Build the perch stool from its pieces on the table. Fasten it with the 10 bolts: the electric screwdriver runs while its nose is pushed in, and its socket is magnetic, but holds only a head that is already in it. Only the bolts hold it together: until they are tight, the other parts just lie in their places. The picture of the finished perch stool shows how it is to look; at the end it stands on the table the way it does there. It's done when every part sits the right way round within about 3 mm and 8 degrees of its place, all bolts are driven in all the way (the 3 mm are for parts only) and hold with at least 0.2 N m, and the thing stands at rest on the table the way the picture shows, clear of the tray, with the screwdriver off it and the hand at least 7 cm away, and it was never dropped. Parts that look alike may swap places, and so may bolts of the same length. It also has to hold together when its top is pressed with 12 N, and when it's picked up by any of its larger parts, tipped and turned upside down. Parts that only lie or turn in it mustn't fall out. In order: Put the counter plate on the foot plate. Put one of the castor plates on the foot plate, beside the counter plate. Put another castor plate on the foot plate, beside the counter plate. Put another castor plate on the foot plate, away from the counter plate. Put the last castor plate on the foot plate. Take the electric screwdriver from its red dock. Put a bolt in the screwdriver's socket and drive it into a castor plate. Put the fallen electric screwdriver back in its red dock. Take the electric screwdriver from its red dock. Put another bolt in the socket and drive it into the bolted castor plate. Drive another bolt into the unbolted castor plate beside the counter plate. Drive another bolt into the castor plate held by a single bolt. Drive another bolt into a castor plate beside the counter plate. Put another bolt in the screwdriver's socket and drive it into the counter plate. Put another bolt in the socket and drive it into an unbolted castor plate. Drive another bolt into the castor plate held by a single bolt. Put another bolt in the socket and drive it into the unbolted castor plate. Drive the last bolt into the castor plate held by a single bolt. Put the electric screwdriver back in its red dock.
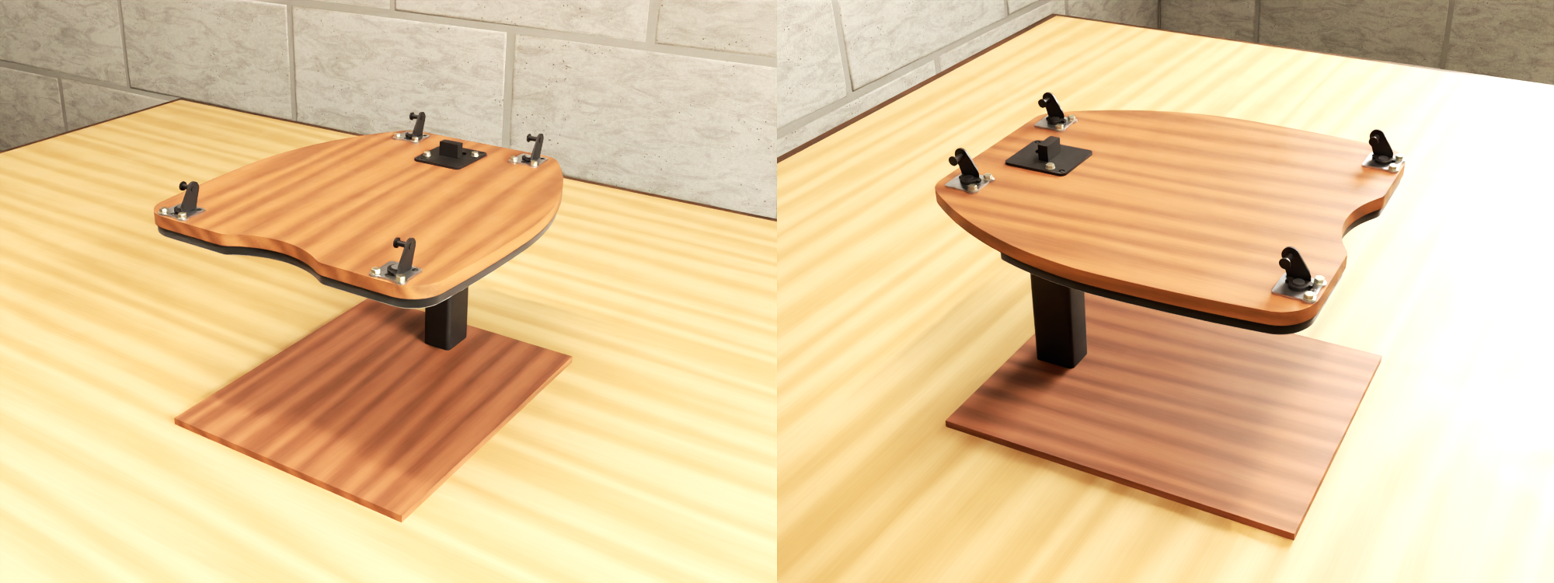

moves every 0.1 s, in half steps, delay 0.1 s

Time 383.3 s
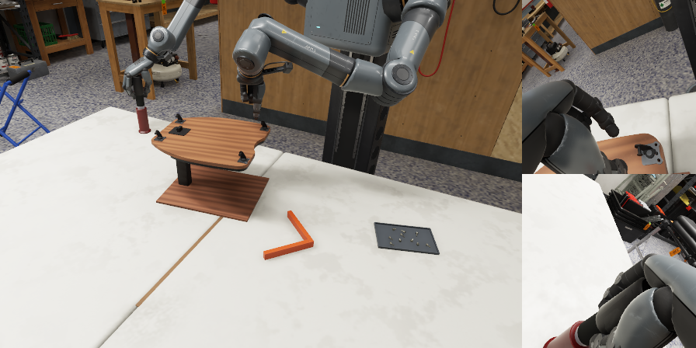C532 R384620578495600498410495456023t517525623i525565625m506563624r487541561e463515631 L495597494503600503508502400014t517474623i525432625m506456574r487460567e578567469

Rr500501497
Rt501507499i500494499
Rt501510498i499493498m500496499
Rt502521494i499488496m500491496
Rt504534487i499482493m500485493
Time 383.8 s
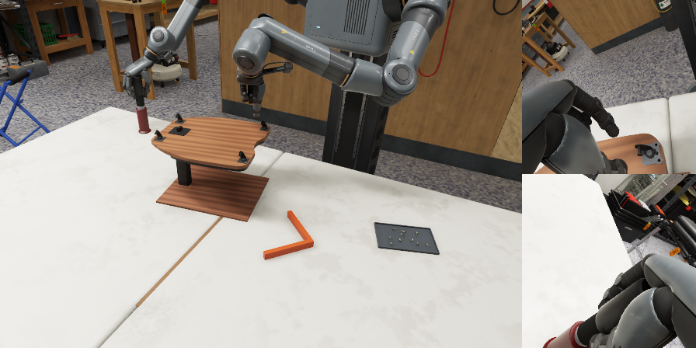C532 R384620578495600498410495456022t517525623i525564624m506562624r487542558e463515631 L495597494503600503508502400014t517474623i525432625m506456574r487460567e578567469

Rt504536485i498480492m500484492
Rt504537485i498479493m500484493r500501499
hold
R500500500t505536485i498479492
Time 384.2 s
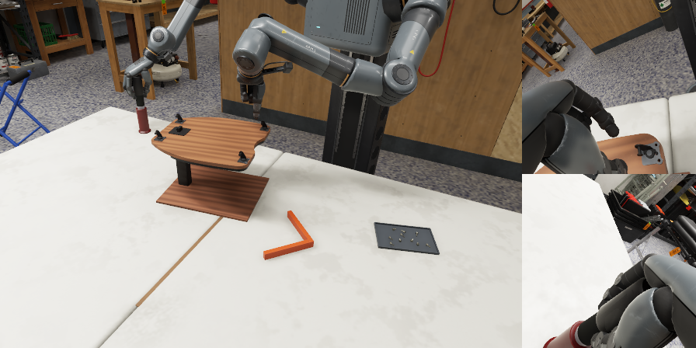C532 R385620578495600498410495456020t516526623i525564625m506561624r486543557e463515631 L495597494503600503508502400014t517474623i525432625m506456574r487460567e578567469

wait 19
Rt506536485
hold
hold
hold
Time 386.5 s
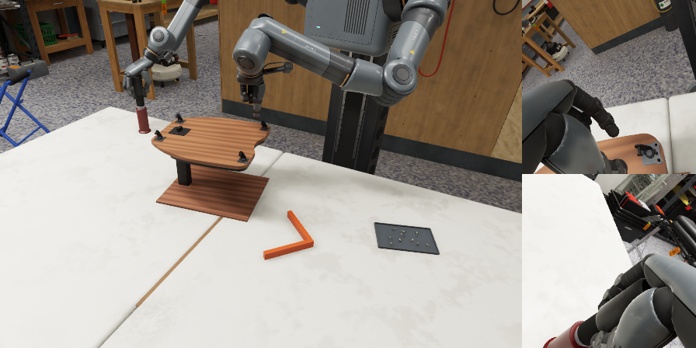C532 R385620578495600498410495456020t517526623i525564625m506561624r486543557e463515631 L495597494503600503508502400014t517474623i525432625m506456574r487460567e578567469

hold
hold
hold
Ri498479491
Rm500485493
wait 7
Lt500505501i500494502
Lt500517502i502481503
Lt500529501i503470501
Lt501531498i503469497
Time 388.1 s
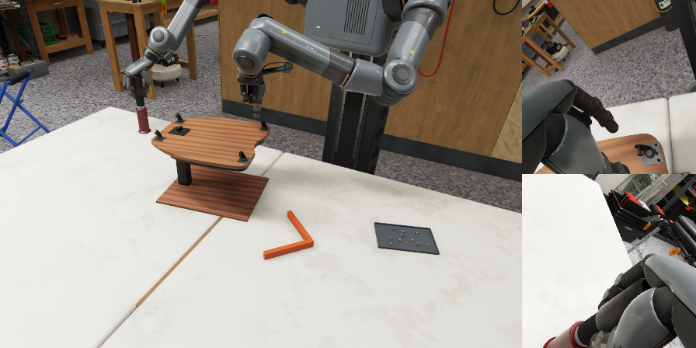C532 R384620578495600498410495456020t517526623i525564625m506561624r486543557e463515631 L495597494503600503508502400037t516489626i527415628m506456574r487460567e578567469

Lt500524496
Ri498478491
hold
hold
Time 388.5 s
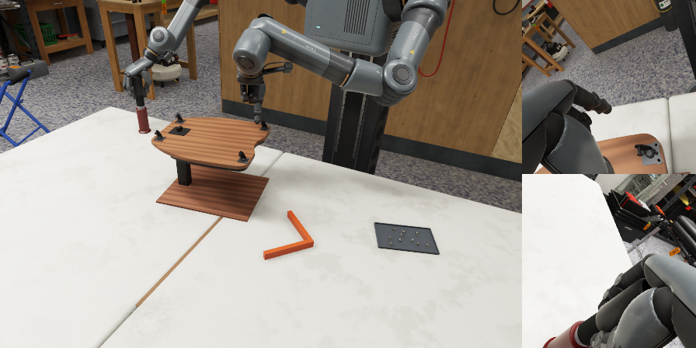C532 R384620578495600498410495456020t517526623i525564625m506561624r486543557e463515631 L495597494503600503508502400071t516513622i529395624m506456574r487460567e578567469

hold
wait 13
Re505508509
hold
Re507510511
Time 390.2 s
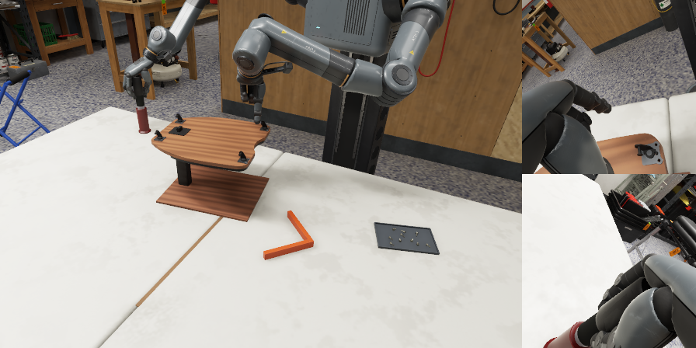C532 R385620578496600498410495456020t517526623i525564625m506561624r486543557e463516632 L495597494503600503508502400071t516513622i529395624m506456574r487460567e578568469

hold
Re506512513
hold
Re506516513
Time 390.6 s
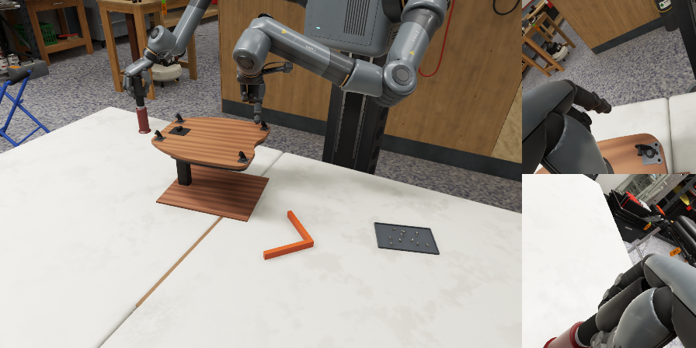C532 R385620578496600498410495456020t517526623i525564625m506561624r486543557e465518634 L495596494503600503508502400071t516513622i529395624m506456574r487460567e578567469

Re510520515
Re510522515
Re510524517
Re512530520 Le502492502
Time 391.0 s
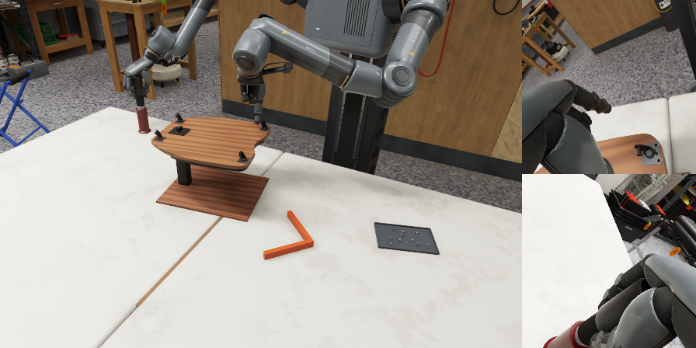C532 R385620578496600498410495456020t517526623i525564625m506561624r486543557e467522638 L495596494503600503508502400071t516513622i529395624m506456574r487460567e578567469

Re516538520
Re518544520
Re522554521
Re526562519
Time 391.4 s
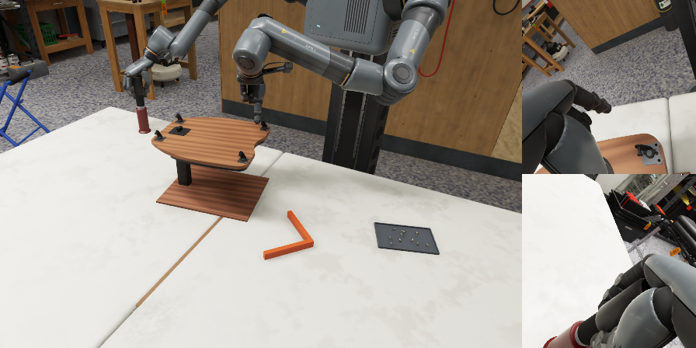C532 R385620578496600498410495456020t517526623i525564625m506561624r486543557e471532642 L495597494503600503508502400071t516513622i529395624m506456574r487460567e578567469

Re530576516
Re533584510
Re534592500
Re525566495
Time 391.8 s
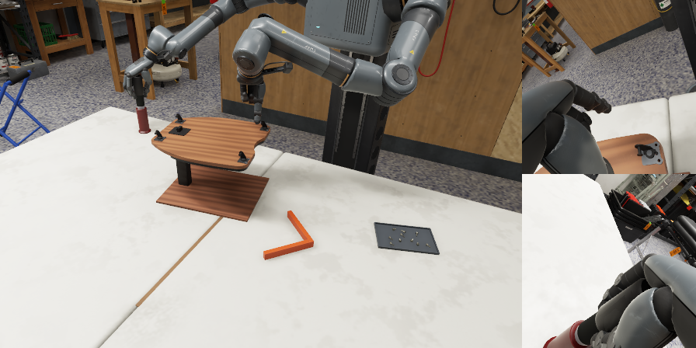C532 R385620579496600498410495456019t517526623i525564625m506561624r486543557e478550645 L495597494503600503508502400071t516513622i529395624m506456574r487460567e578568469

hold
hold
hold
Rt506536485
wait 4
Rm500486494e509526493
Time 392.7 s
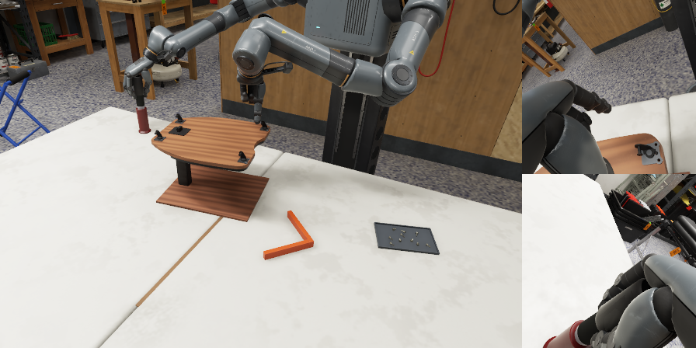C532 R385620579496600498410495456019t517526623i525564625m506561624r486543557e480553644 L495597494503600503508502400071t516513622i529395624m506456574r487460567e578568469

Re518548486
Re518552482
Re519550478 Lt501497501
R502490496e512532485 L504492497500496500500t500487502i499506501
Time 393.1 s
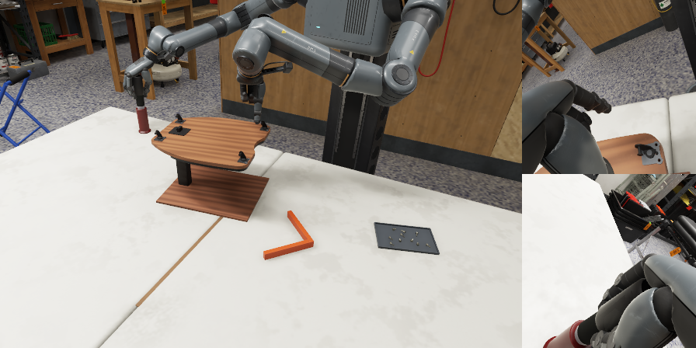C532 R385620579496600497410495456019t517526623i525564625m506561624r486543557e484564641 L495597494503600503508502400071t516513622i529395624m506456574r487460567e578567469

R504472497 L507482489500492500500t500483500i499511501
R502444496 L517474478500482500500t500484496i499511501
R500418498 L527470465500470500500t500488490i499512496
R500404496m500486493 L532472454500464500500t500488486i499512491
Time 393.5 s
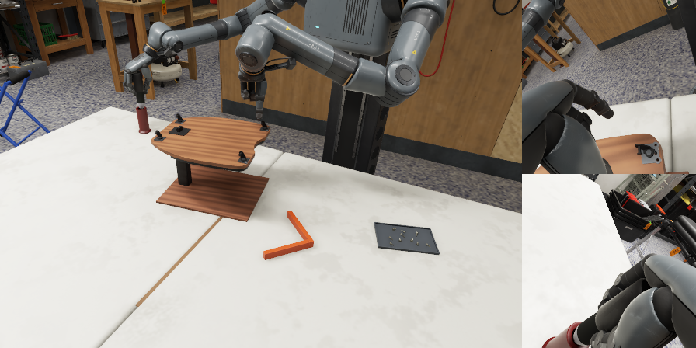C532 R385612579496600498410496456019t517526623i525564625m506561624r486543557e484562643 L497592491503600503518502402047t517495621i528406625m506456574r487460567e583568467

R500396496 L537472446500464500500t500489488i499512486
R507398493 L541472443500464500500t500489493i499511487
R518400484500498500500 L548474441500462500500t500490497i499510492
R532412468500494500500 L555482444500464500500t500489499i499511497
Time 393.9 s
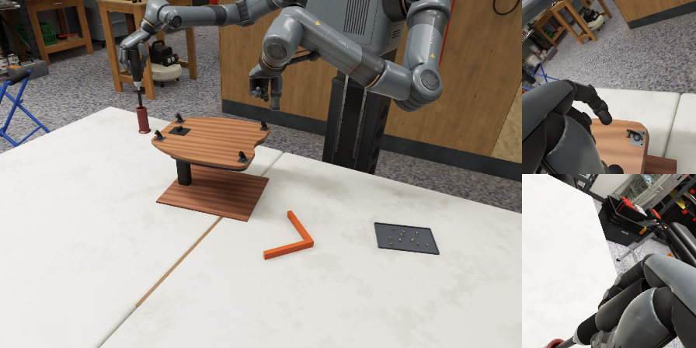C532 R386591578496600498410495456019t517526623i525564625m506561624r486543557e482555645 L505586479502600503545502411026t517481608i527423610m506456574r487460567e597569463

R545426449500492500500 L561494447498464500500t500490500i499511500
R556444438500492500500 L564506454498464500500i499512500
R562456435500490500500 L567516460500464500500i499511500
R566464436500490500500e492486499 L569524466500464500500t500497500i499505500
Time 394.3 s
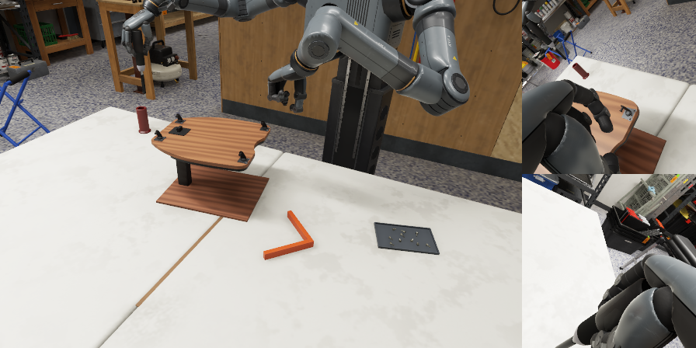C532 R397576566496600498413495451019t517526623i525564625m506561624r486543557e480552645 L518586468501600503568502427008t517471608i525436609m506456574r487460567e615572465

R571468434500490498500 L570530472500464500500t500496500i499504500
R569470434500490498500 L571534477500462500500t501503499i500504498
R565468433500490500500 L569534478500462498500t501495496i499511494m500500498r500500497
R565468433500490500500 L567534478500464498500t503487492i499516490m500500497e574512552
